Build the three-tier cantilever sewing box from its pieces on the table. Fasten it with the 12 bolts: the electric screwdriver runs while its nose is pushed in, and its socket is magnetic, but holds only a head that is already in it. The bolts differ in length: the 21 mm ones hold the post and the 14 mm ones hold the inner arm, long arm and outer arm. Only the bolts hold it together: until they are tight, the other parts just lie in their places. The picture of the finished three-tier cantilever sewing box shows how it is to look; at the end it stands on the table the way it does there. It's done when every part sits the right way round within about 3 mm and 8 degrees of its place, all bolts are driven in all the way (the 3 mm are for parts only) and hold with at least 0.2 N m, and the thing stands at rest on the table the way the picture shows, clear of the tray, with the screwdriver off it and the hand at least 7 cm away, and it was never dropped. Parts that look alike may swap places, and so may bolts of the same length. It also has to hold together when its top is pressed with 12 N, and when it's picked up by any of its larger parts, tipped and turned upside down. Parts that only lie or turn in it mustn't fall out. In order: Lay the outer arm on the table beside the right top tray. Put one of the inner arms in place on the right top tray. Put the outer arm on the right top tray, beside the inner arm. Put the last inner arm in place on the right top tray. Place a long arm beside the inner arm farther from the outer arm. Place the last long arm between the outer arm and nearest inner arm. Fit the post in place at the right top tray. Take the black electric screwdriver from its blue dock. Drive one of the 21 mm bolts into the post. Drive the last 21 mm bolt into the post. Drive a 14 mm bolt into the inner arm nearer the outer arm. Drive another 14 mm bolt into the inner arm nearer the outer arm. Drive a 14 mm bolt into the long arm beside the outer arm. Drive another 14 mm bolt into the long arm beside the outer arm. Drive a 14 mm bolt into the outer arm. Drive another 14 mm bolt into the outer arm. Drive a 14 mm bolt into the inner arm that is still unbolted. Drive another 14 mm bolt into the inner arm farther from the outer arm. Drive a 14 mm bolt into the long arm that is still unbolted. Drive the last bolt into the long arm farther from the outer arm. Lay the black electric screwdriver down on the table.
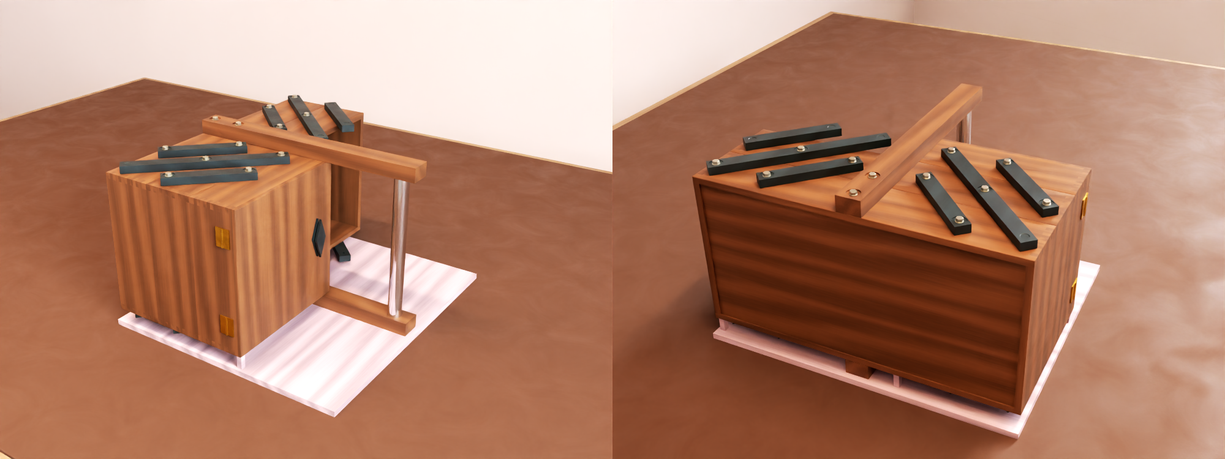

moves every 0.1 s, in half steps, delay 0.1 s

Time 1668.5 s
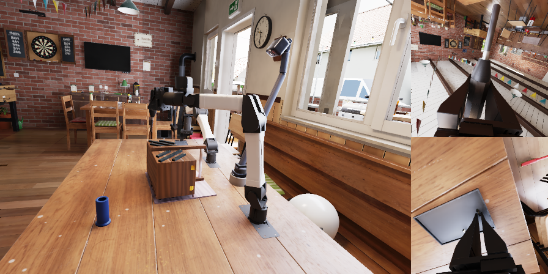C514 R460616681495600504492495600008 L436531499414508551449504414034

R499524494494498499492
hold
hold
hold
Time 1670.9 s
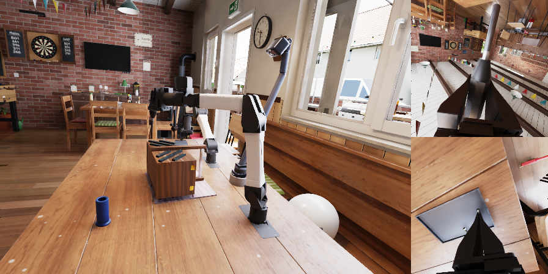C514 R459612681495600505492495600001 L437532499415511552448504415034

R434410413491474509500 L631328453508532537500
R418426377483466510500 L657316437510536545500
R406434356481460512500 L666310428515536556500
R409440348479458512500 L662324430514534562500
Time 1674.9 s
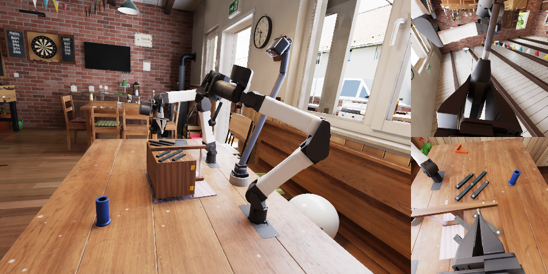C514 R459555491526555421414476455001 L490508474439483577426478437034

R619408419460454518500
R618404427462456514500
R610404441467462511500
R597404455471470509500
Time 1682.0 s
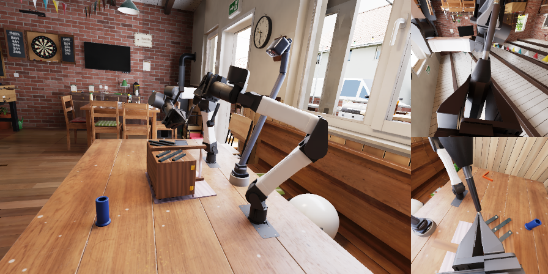C514 R484538476546542422429465439001 L488510475438486577425479437034

R504472504493500491500 L505452490506496521500
R508468505491498493500 L503458492504496519500
R510466505489496493500 L501462492504496517500
hold
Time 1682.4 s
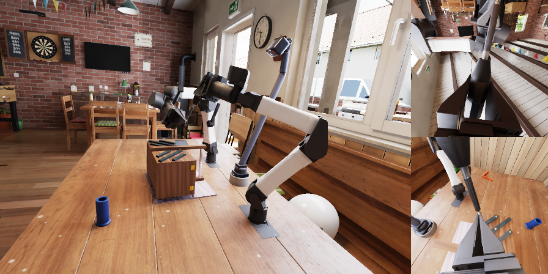C514 R483538476546542422428466439001 L488511474438486577426479437034

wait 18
R512468503 L501462494
R514472501493498493500 L499466494505496515500
R518470500495496493500 L497470494505496513500
R526462501489492493500 L497474494
R526458505484490494500 L495478493503496510500
R518462506488496495500 L495480493503496508500
R512462505490498495500 L493484493
L491488493501496506500
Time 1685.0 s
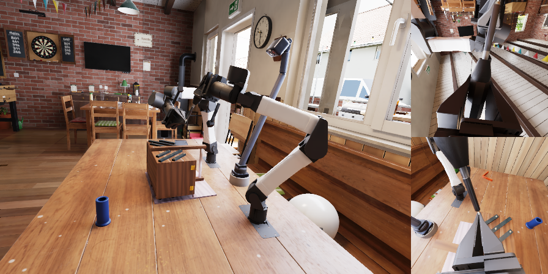C514 R484537476547542422428467439001 L488511474438486577426479437034

R513458507486496495500 L491490493
R519452512480492498500
R523446514476488500500 L490490495502496504500
hold
R523450512
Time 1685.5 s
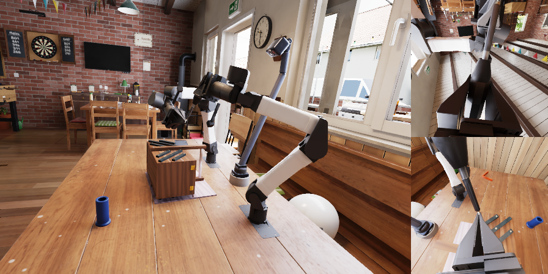C514 R483537476546542422427467439001 L488511474438486577426478437034

R517456510482492500500
R513460509486496499500
R511460507488498499500
R511458509486496499500
R517452512480492500500
R519446514476488502500
R521446514474488501500
R519448514476490502500
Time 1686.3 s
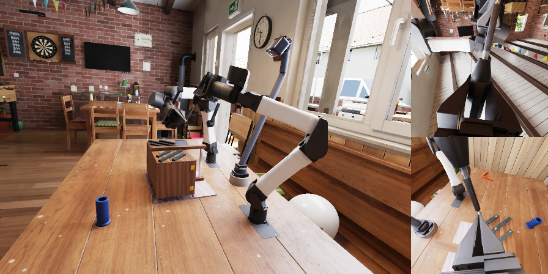C514 R483537476546541422428466440001 L488511474438486577426479437034

R513456511482494500500
R511460509488496499500
R516460506488496497500
R522458504488494497500
R527452507482490496500
R529448509478488496500
R529446509
R529450509480488496500
R524456504486492495500
R520460504488494495500
R514462505488496499500
R511462509486496501500
hold
hold
hold
hold
R513462507
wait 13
R515458508486494501500 L491492493
R525446511480490498500 L485512492498494498500
R537428512474486495500 L477534492495492489500
R549410517466482495500 L471558493492492481500
R558394522461476492500 L466578495491492473500
R566382525457474492500 L462594494489490469500
R571374529453470489500 L465602492487490465500
R571372529453470489500 L465604492487490465500
R571374531
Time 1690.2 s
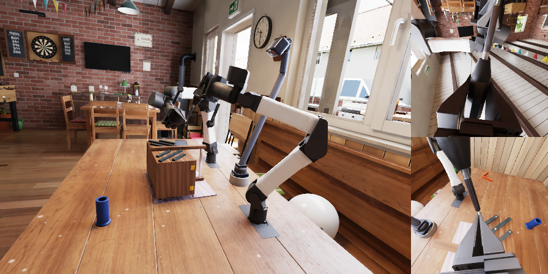C514 R484536476547540421428465439001 L487513475438489577425479437034

R569376531
R565382529457472492500 L469590491489490469500
R546414521468480495500 L477544490496492483500
R525450511482490498500 L489494489502494502500
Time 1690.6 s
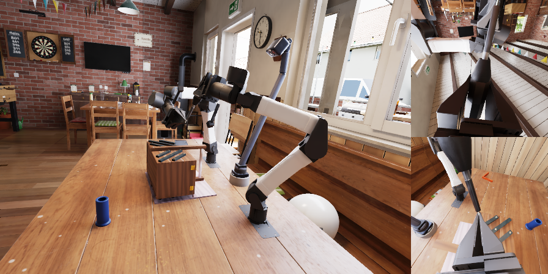C514 R484537476547540422429465439001 L487513475438489577425480437034

R510474505492496501500 L501460488505496515500
R500492502500502502500 L511434487508498525500
R494502499504504504500 L512430485507496527500
R490508497505506507500 L508428485507496529500
R488510497505506507500 L508428485
R490510499
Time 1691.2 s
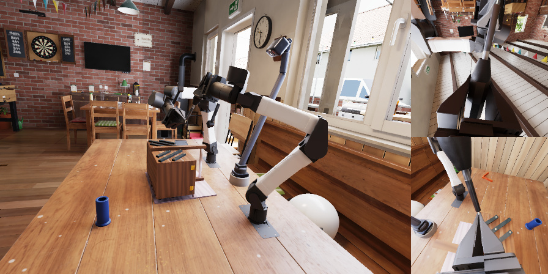C514 R484538476547542422429466439001 L488511474438486577426479436034

R490508499505506507500 L510428485
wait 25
R494506499
hold
hold
hold
hold
hold
hold
hold
hold
hold
hold
hold
hold
hold
hold
hold
hold
hold
R494506499504504504514
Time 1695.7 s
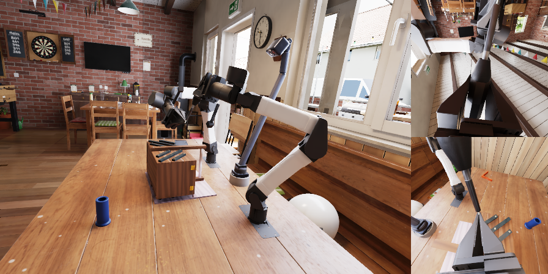C514 R483538476546542422428466439001 L488511474438486577425479437034

R494506499504504504513
hold
L513426489507496529500
R496498504500500502500
R494484516494496499500
R485474529490494501500
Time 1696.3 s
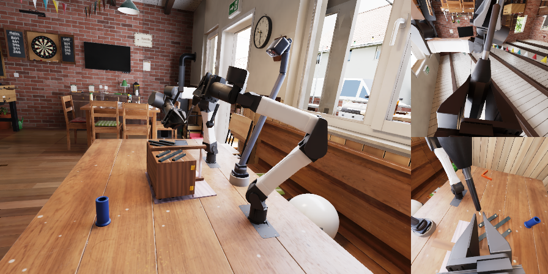C514 R483538476545543422428465439014 L487511474438486577426479436034

R462472538485496507500
R433478546479502514500
R409500547473510525500
R393522550468516537500 L505430492510494525500
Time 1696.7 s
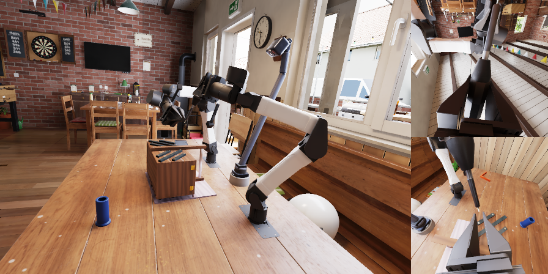C514 R477535481542541419429459442014 L487511474438486577426479436034

R383534547465518547500 L486436501513490513500
R379546544464520555500 L460444514514486501500
R383540543463520565500 L428456533515482489500
R391532543463520571500 L404464551514480481500
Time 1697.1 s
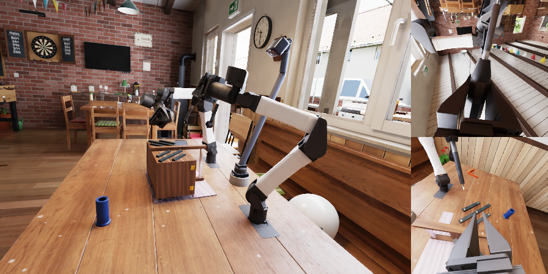C514 R461542488527538412430445455014 L485512475436488576426482435034

R397526546464520575500 L393474562514476479500
R400522550468520577500 L387480567512474479500
R398520554472522580500 L388484571512470481500
R398526556478524576500 L388480573513470489500
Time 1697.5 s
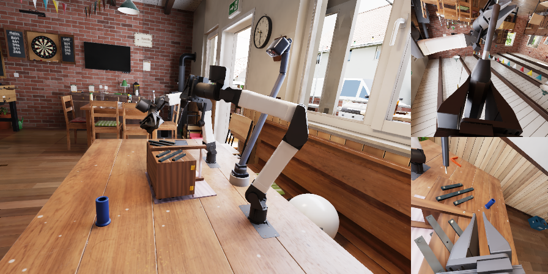C514 R445551495507533406441425469014 L470518486430502572428495430034

R404538555483522567500 L388466577518468500500
R417542548488520555500 L394456578521470508500
R434536540491516545500 L408454573
R449530529494512536500 L432446559524482521500
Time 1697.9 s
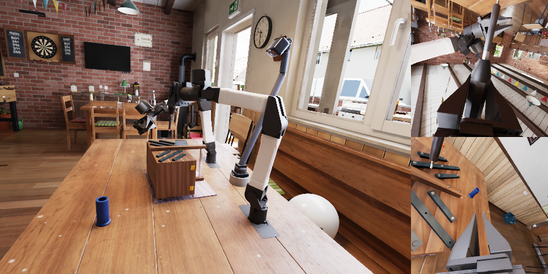C514 R433556502490526404459411480014 L455528498424514563436502423034

R462530520497510526500 L464434535
R470528515500508518500 L491422513
R479528510501506512500 L500410502
R483526508 L502416498525496533500
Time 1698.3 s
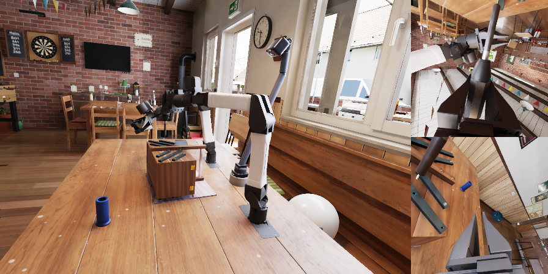C514 R429558505483522404469406484014 L450535504421516560440504420034

hold
hold
hold
hold
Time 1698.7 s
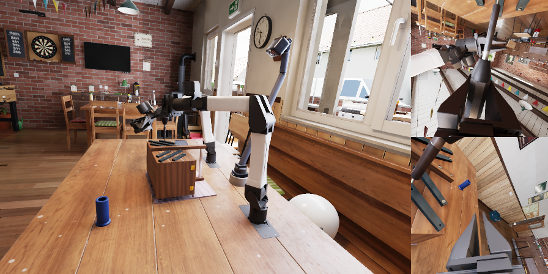C514 R429557506482521404471406484014 L449540504421518559441504420034

hold
L509384495
hold
hold
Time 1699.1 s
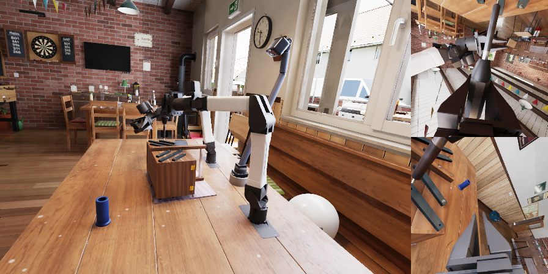C514 R429557506482521404471405485014 L449539504421517559441504420034

hold
hold
hold
hold
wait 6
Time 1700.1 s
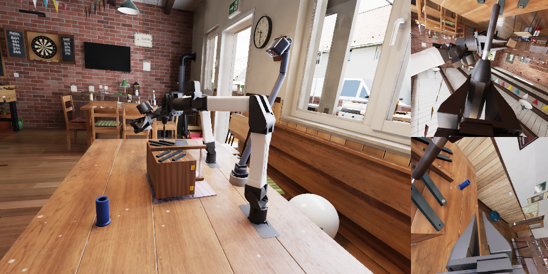C514 R429558506482521404471406485014 L449539504421517559441504420034

hold
hold
hold
hold
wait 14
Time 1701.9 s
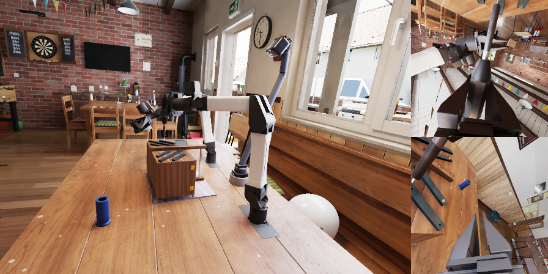C514 R429558506482521404471406485014 L449539504421517559441504420034

hold
hold
hold
hold
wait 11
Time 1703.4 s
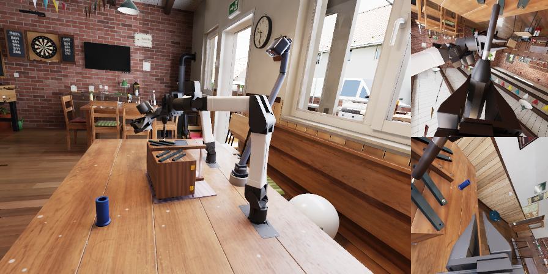C514 R429558506482521404471406484014 L449539504421517559441504420034

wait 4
L500398502523498528500
L489414511521500526500
L484422515520500524500
L482426516
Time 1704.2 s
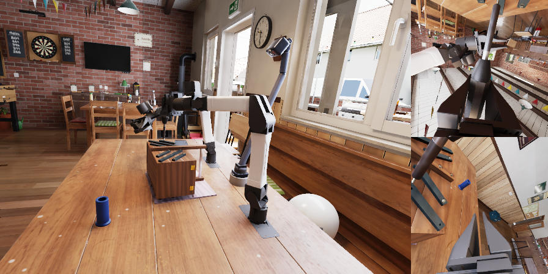C514 R429558506482521404471406484014 L449539505421516559440504420034

L482430516518500522500
R490524503 L482432514
L483438512516500520500
L485444511514500518500
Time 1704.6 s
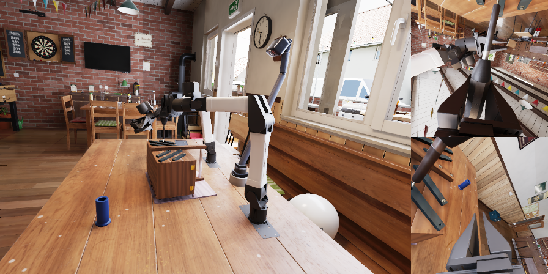C514 R429558506482521404471406485014 L448541505421517559440504420034

L485448511512500517500
L485454509508500517500
L485454509510500517500
L487450509513500515500
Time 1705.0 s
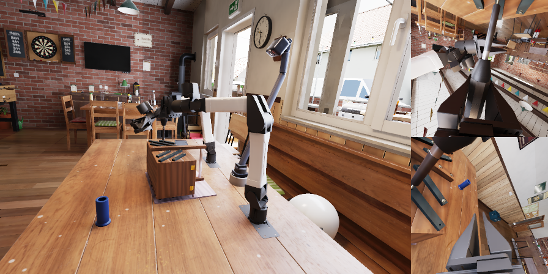C514 R429558506482521404471406485014 L448542505421519559440503420034

L489446509515500516500
hold
L491444509514500518500
L489444507510500519500
hold
L487444507510500521500
L487444507512500519500
L489444507514500518500
L489444509517500516500
hold
L489444509514500518500
L489444509512500519500
L487444509510500521500
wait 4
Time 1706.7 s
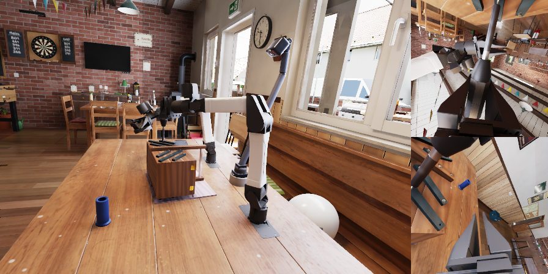C514 R428558506482521404471406484014 L448543506422519559440503420034

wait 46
L489440507510500519500
L491438505
hold
L492442503510500517500
L492450503509500515500
L492460503507500513500
L493470505505500511500
L493478505503500508500
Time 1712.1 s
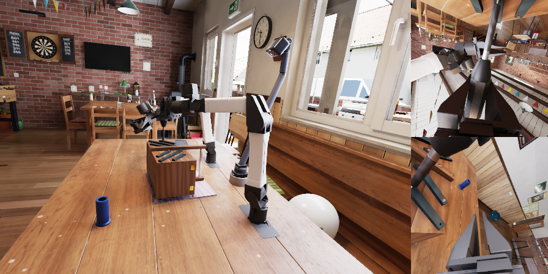C514 R428558506482521404471406484014 L448543505422520559440503420034

L489474507503500510500
L487468507505500513500
L487464509509500513500
L489458509513500513500
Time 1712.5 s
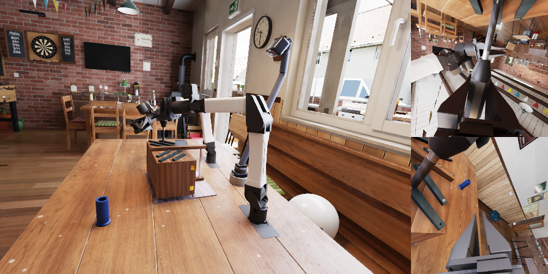C514 R428558506482521404471406484014 L448544506422521559440503420034

L489458509513500511500
hold
L489458509511500513500
L487458509509500515500
L487458509506500517500
hold
L487458509509500515500
L487460509513500513500
hold
L489460511
hold
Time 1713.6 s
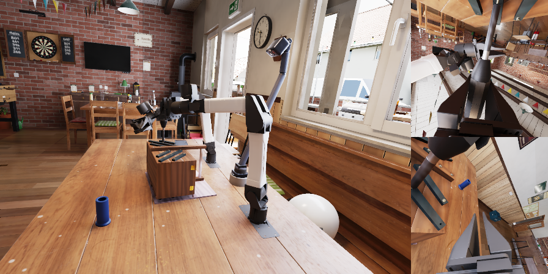C514 R428558506482521404471406484014 L447544506422521559440503420034

hold
hold
hold
hold
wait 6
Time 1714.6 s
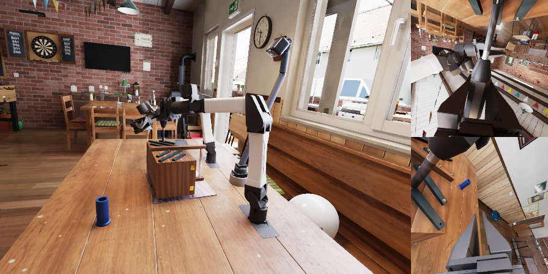C514 R428558506482521404471406484014 L448544506422520559440503420034

hold
hold
hold
hold
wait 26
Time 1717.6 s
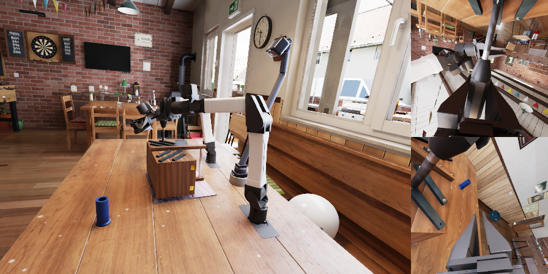C514 R428558506482521404471406484014 L448544506422520559440503420034

L489454509
L491444507513500515500
L493440507
L495446506513500513500
L495456506511500509500
L495468506507500507500
L495472506
L491468507507500511500
L489464507507500515500
L489462509509500513500
L489462511511500511500
L489462511513500511500
L489462509511500511500
L489462509509500513500
L487462509507500515500
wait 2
L487462509511500513500
L491466507511500509500
L502476498506500503500
L511502493500500496500
L511550493492500483500
L511594491483500472500
L518630486476500461500
L522650484472500457500
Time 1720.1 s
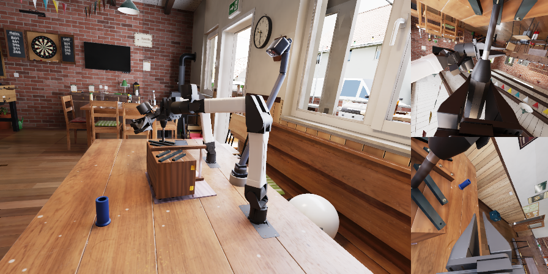C514 R428558506482521404471406484014 L447545506422521559440502420034

L524656484470498455500
L524656482
hold
hold
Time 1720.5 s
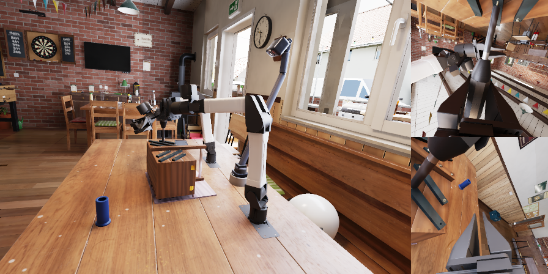C514 R428558506482521404471406484014 L447546506422522559440502420034

L524652482
hold
L524654482
hold
